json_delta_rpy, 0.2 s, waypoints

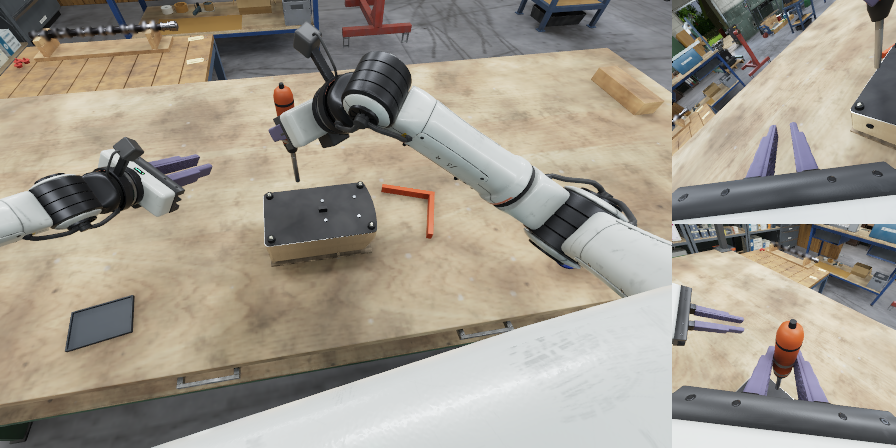R 604 -59 1008, 70 34 -63, 44 -90 0, 32. L 670 127 907, 70 -50 -51, -70 -64 -32, 22. Base. Head -16 55. Camera 140 -20 1355, 56 -16 -82, -28 -96 0

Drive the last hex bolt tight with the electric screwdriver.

{"right": {"position": {"x": 5.1, "y": 61.0, "z": -4.0}, "rotation": {"roll": 0.3, "pitch": -0.6, "yaw": 4.5}, "grip": 0.00}, "left": {"position": {"x": -0.4, "y": 0.2, "z": -0.2}, "rotation": {"roll": -0.3, "pitch": 0.8, "yaw": 0.1}}, "head": {"pan": 0.1, "tilt": 0.0}}
